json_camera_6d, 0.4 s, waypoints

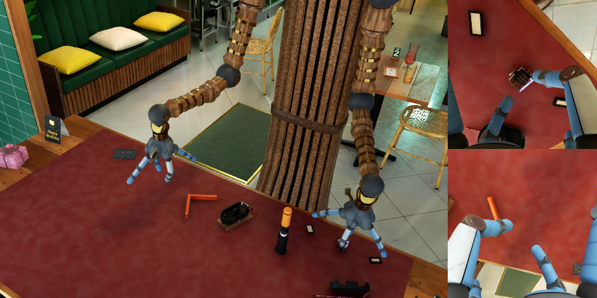R -253 100 1690, -3 81 58, -55 -50 67, 56, tips 0 -38 179, 146 0 157, 0 38 179, -146 0 157. L 484 347 1597, -12 77 62, 58 -45 68, 57, tips 0 39 179, 146 0 157, 0 -38 179, -146 0 157. Base. Camera 1267, 4 -81 -58
{"right": {"position": [-0.253, 0.100, 1.690], "rotation": [-0.837, 0.296, -0.459, -0.546, -0.503, 0.670], "gripper": 0.056, "thumb": [0.000, -0.038, 0.179], "index": [0.146, 0.000, 0.157], "middle": [0.000, 0.038, 0.179], "ring": [-0.146, 0.000, 0.157]}, "left": {"position": [0.484, 0.347, 1.597], "rotation": [-0.802, -0.446, 0.397, 0.584, -0.449, 0.676], "gripper": 0.057, "thumb": [0.000, 0.039, 0.179], "index": [0.146, 0.000, 0.157], "middle": [0.000, -0.038, 0.179], "ring": [-0.146, 0.000, 0.157]}, "base": [0.000, 0.000, 0.000]}

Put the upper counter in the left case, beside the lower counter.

{"right": {"position": [-0.253, 0.100, 1.690], "rotation": [-0.837, 0.297, -0.459, -0.546, -0.503, 0.671], "gripper": 0.056, "thumb": [0.000, -0.038, 0.179], "index": [0.147, 0.000, 0.157], "middle": [0.000, 0.038, 0.179], "ring": [-0.147, 0.000, 0.157]}, "left": {"position": [0.482, 0.373, 1.616], "rotation": [-0.802, -0.446, 0.397, 0.584, -0.449, 0.676], "gripper": 0.058, "thumb": [0.000, 0.039, 0.179], "index": [0.146, 0.000, 0.158], "middle": [0.000, -0.039, 0.179], "ring": [-0.146, 0.000, 0.158]}, "base": [0.000, 0.000, 0.000]}
